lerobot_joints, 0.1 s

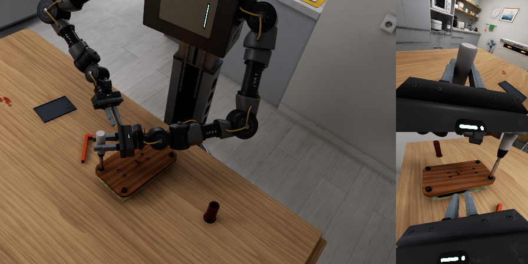R joints 35 49 -92 114 13 -15 28, 427 -101 122, 51 75 -42, 86 -45 24, 16. L joints 33 17 -61 84 0 -1 36, 614 -54 212, 61 -79 -4, -79 -61 0, 30. Torso joints 835. Base. Camera 1307 457 1250, -66 -17 -73, -42 89 17
{"right_j1.pos": 35.4, "right_j2.pos": 48.6, "right_j3.pos": -92.5, "right_j4.pos": 113.9, "right_j5.pos": 12.7, "right_j6.pos": -15.2, "right_j7.pos": 27.9, "right_grip.pos": 14, "left_j1.pos": 33.0, "left_j2.pos": 16.9, "left_j3.pos": -60.7, "left_j4.pos": 83.5, "left_j5.pos": 0.4, "left_j6.pos": -0.8, "left_j7.pos": 36.4, "left_grip.pos": 28, "t1.pos": 834.6, "forward.pos": 0.0, "left.pos": 0.0, "turn_left.pos": 0.0}

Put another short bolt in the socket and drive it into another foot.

{"right_j1.pos": 35.3, "right_j2.pos": 48.6, "right_j3.pos": -92.5, "right_j4.pos": 114.0, "right_j5.pos": 12.8, "right_j6.pos": -15.2, "right_j7.pos": 27.8, "right_grip.pos": 14, "left_j1.pos": 32.8, "left_j2.pos": 16.9, "left_j3.pos": -60.7, "left_j4.pos": 83.4, "left_j5.pos": 0.5, "left_j6.pos": -0.7, "left_j7.pos": 36.2, "left_grip.pos": 0, "t1.pos": 834.7, "forward.pos": 0.0, "left.pos": 0.0, "turn_left.pos": 0.0}
